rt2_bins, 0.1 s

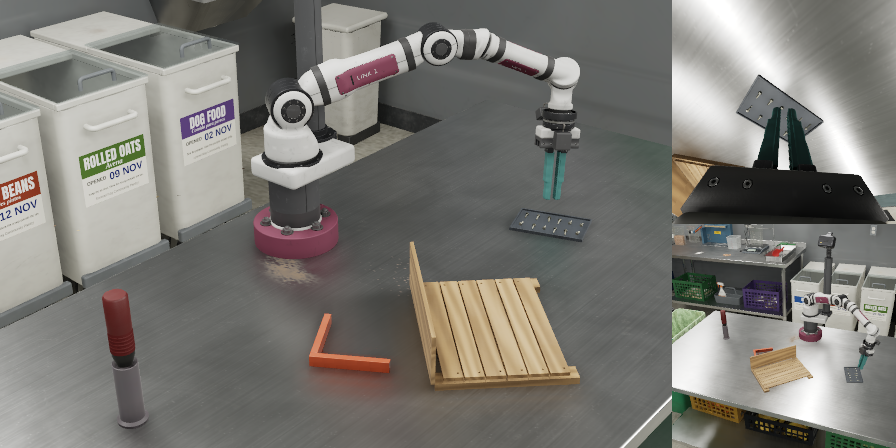R 340 409 54, 8 -18 -98, 66 75 -8, 9. Camera 1293 -1259 952, -61 65 -45, 74 67 -3

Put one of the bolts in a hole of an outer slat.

0 128 128 128 127 125 114 224
